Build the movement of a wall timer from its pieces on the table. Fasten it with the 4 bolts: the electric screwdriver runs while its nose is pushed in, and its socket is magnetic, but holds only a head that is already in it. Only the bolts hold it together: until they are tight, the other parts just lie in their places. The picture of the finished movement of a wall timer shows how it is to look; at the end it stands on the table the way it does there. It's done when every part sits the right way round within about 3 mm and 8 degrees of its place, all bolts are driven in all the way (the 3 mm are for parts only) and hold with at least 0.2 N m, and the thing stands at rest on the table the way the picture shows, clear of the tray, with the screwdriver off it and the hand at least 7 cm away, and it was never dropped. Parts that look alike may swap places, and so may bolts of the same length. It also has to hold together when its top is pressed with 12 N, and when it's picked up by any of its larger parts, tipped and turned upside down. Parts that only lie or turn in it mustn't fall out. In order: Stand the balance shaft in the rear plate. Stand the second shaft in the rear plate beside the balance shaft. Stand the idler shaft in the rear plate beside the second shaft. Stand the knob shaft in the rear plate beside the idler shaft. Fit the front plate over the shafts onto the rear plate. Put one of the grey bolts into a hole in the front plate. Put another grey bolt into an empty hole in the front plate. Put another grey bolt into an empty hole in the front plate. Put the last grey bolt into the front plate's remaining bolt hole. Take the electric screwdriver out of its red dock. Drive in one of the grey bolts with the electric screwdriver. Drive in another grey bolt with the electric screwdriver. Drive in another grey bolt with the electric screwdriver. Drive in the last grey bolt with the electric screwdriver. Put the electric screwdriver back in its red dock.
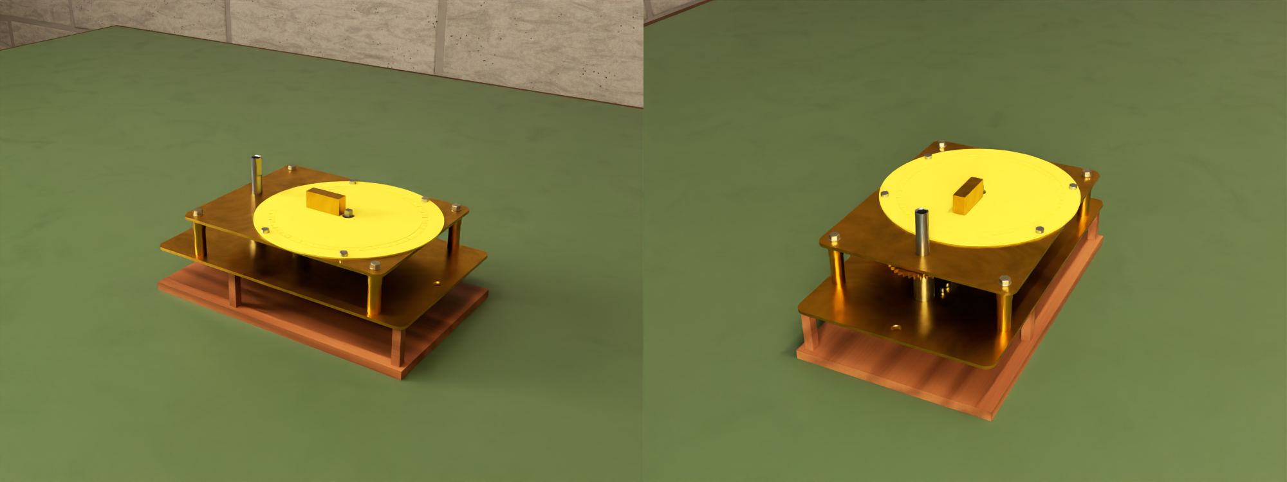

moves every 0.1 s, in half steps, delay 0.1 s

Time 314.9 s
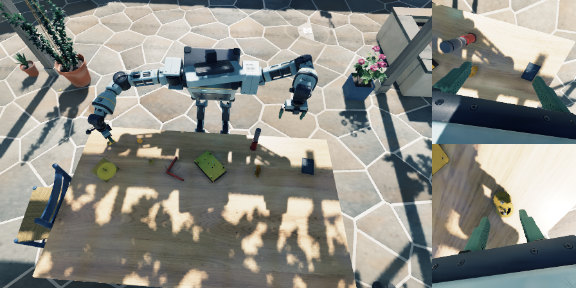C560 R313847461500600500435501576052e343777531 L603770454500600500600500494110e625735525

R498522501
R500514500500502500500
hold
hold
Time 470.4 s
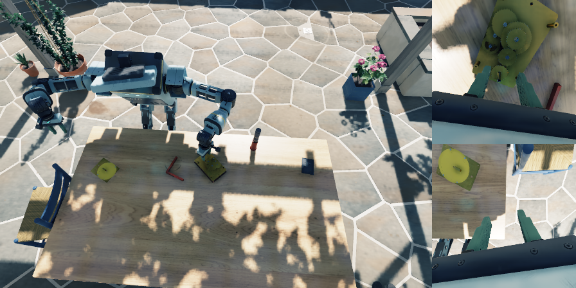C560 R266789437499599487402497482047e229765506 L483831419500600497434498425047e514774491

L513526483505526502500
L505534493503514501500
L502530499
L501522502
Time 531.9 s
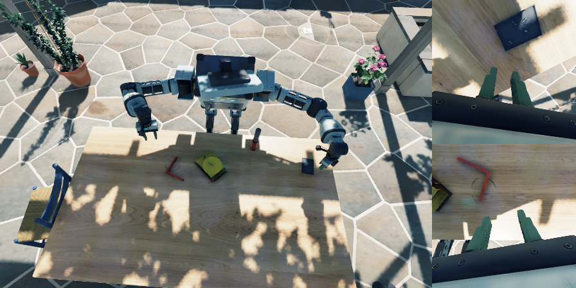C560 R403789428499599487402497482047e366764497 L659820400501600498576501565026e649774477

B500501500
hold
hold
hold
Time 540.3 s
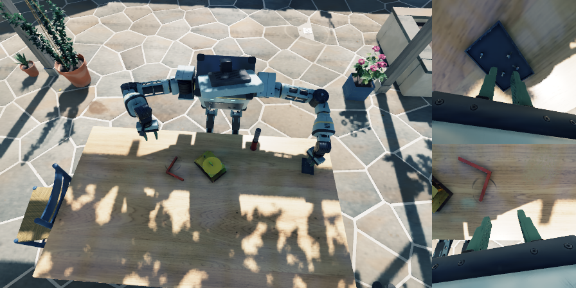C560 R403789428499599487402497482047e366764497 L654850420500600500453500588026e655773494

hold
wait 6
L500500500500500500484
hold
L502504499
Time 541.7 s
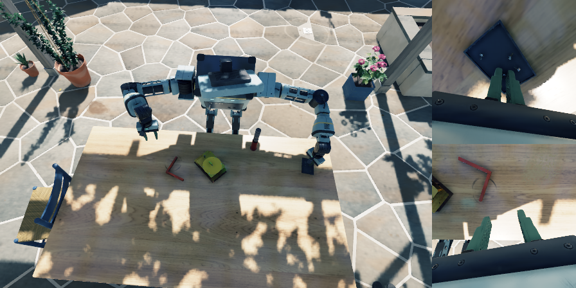C560 R403789428499599487402497482047e366764497 L654852419500600500452500588009e654774494

L500506500500498500500
hold
L500500500
hold
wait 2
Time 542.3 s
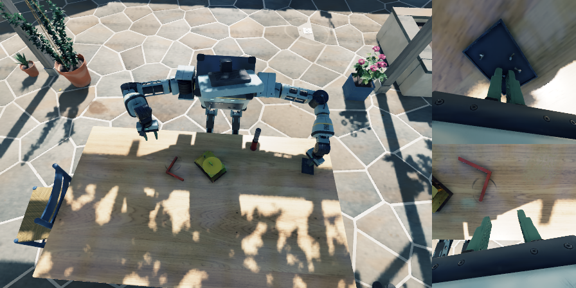C560 R403789428499599487402497482047e366764497 L654853420500600500451500587009e654774493

L500502500
L500506500
L500508500
hold
L498502501
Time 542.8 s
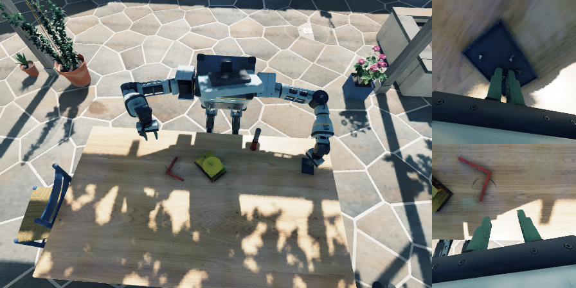C560 R403789428499599487402497482047e366764497 L654854420500600500451500587009e654775493

L498502501
L500502500
L502504499
L500504500
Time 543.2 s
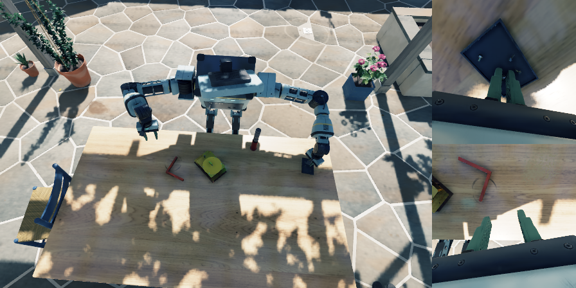C560 R403789428499599487402497482047e366764497 L654854420500600500451500587009e654775493

L500504500
hold
L498502501
hold
L500500500
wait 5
L498500501500500500491
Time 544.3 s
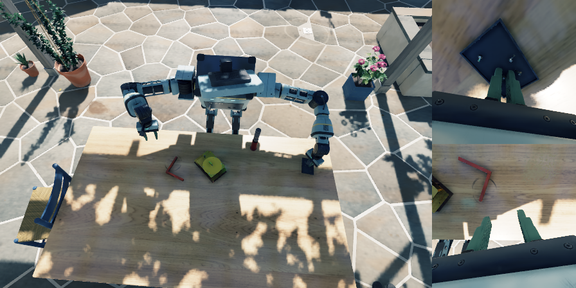C560 R403789428499599487402497482047e366764497 L654855420500600500451500587009e654775493

hold
hold
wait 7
L500498500
L501490502
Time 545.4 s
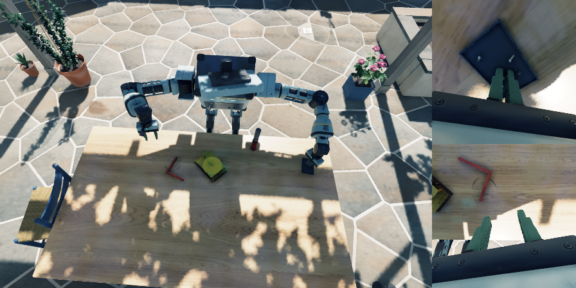C560 R403789428499599487402497482047e366764497 L654855420500600500451500587006e654775493

L501480502
L500470500
L493462499499500503500
L476458498499502507500
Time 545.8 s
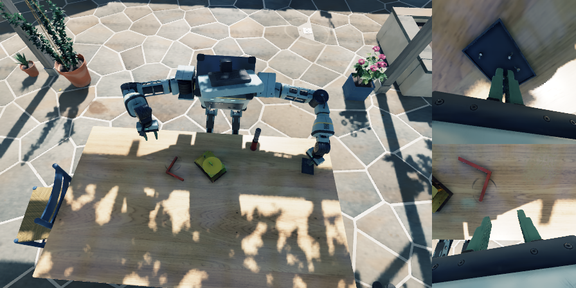C560 R403789428499599487402497482047e366764497 L654850420500600500451500587006e655773495

L455462498500504512500
L436476500500506516500
L418486498498508522500
L404490497498508524500
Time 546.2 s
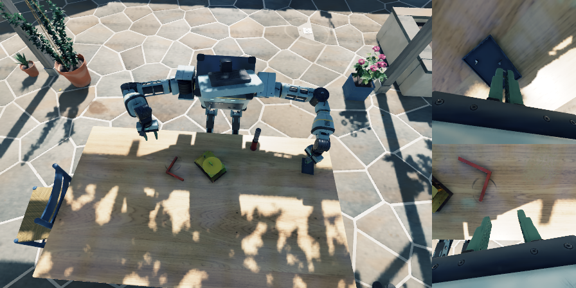C560 R403789428499599487402497482047e366764497 L643843420491600499454496589006e655772495

L400490497499508526500
L404488497499508526500
L408488497498510524500
L407488498496510525500
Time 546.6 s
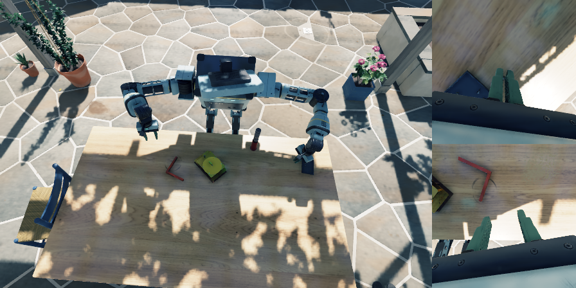C560 R403789428499599487402497482047e366764497 L622841419472596499461490592006e654773493

L404490497496508525500
L407490498496506525500
L410490500496508525500
L408488500494508526500
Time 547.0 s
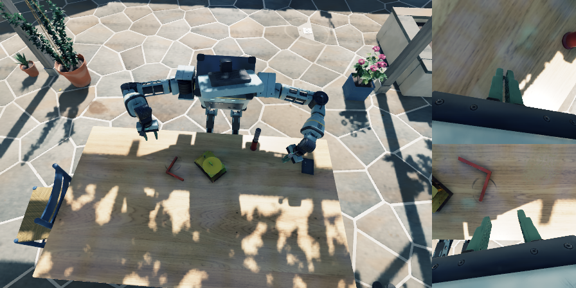C560 R403789428499599487402497482047e366764497 L602838418455589498469486594006e653776490

L404484497493508525500
L403484495493506525500e491516475
L405484494494506526500
L407486498494506526500
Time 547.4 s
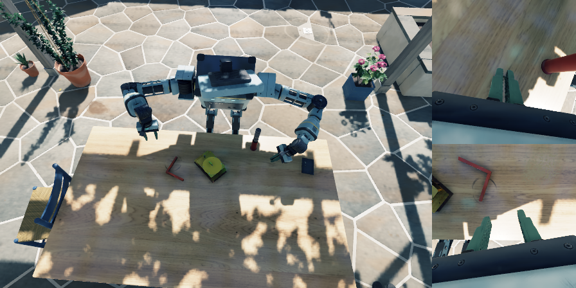C560 R403789428499599486402497482047e366764497 L581835417440580497477486596006e652780485

L409490501493506525500
L408488500493506525500
L407488498493506525500
L410488496492506523500e478530466
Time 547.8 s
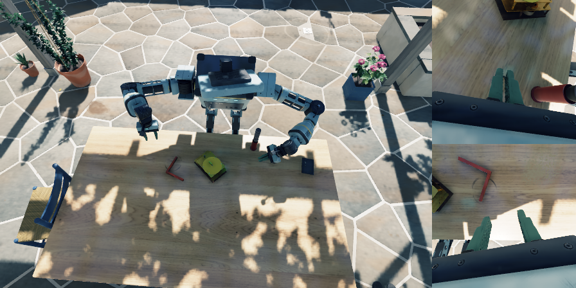C560 R403789428499599487402497482047e366764497 L561833417426567497484487598006e648787479

L412488495491506524500
L409488494492504526500
L406490496492504526500
L408486497492504526500
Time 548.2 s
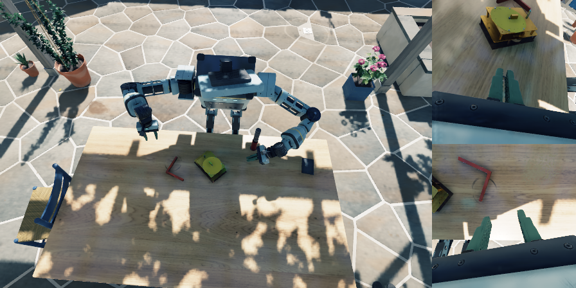C560 R403789428499599487402497482047e366764497 L541830416415552496490491599006e642796471

L412482495492504523500
L410482496491502524500e457540465
L410484496491502524500
L422492501494502522500
